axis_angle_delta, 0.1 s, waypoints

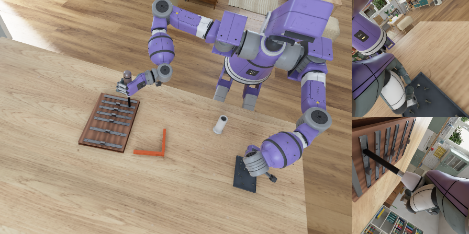R 395 -601 150, -3 -99 -15, 100 -2 -10, 0, tips 35 62 104, 20 36 70, 5 35 70, -9 32 64. L 503 59 23, -5 1 -100, 97 -26 -6, 0, tips 17 -36 106, 18 -58 108, 6 -43 74, -10 -40 66. Base. Camera 1021 -255 902, -59 -5 -81, -26 96 13

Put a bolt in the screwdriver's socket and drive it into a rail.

right position: 0.0 0.0 -0.2; rotation: -0.93 0.37 0.06 0.7; thumb: -0.1 0.3 -0.1; index: 0.1 1.2 -1.1; middle: 0.0 0.6 -1.5; ring: -0.1 0.9 -1.1
left position: 0.0 0.0 0.0; thumb: 0.0 0.0 0.0; index: 0.0 0.0 0.0; middle: 0.0 0.0 -0.1; ring: 0.1 0.0 0.0
base: 0.0 0.0 0.0
